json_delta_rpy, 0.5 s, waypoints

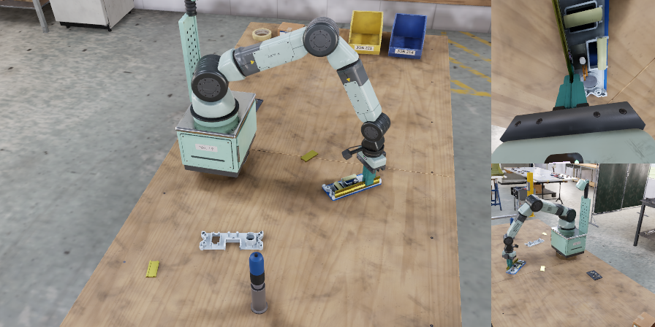R 523 -20 36, 0 -1 -100, -63 78 -1, 5. Camera 523 -1309 1183, -24 72 -65, 96 27 -5

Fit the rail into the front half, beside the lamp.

{"arm": {"position": {"x": 0.1, "y": -1.3, "z": -1.8}, "rotation": {"roll": 0.1, "pitch": -0.3, "yaw": 0.0}, "grip": 0.00}}
